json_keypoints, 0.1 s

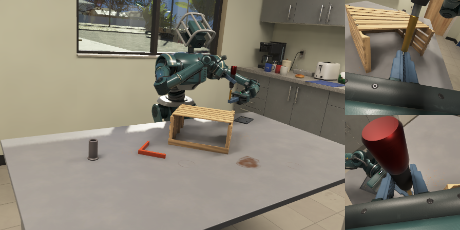R 476 6 300, 54 69 -49, 79 -61 0, 29. L 470 9 175, 13 -97 -18, -99 -13 0, 2. Base. Camera 1801 -1319 589, -79 54 -28, 54 84 8
{"right": {"points": [412.1, -76.2, 359.3, 457.0, 21.2, 300.1, 495.7, -8.9, 300.3]}, "left": {"points": [454.7, 125.9, 196.7, 459.5, 7.5, 174.9, 481.1, 10.4, 175.0]}, "base": [0.0, 0.0, 0.000]}

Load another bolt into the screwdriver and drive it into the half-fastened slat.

{"right": {"points": [411.9, -76.5, 359.9, 468.2, 12.2, 301.0, 484.0, -0.1, 301.0]}, "left": {"points": [455.3, 125.8, 196.9, 456.7, 7.0, 175.2, 484.2, 10.6, 175.2]}, "base": [0.0, -0.1, 0.000]}
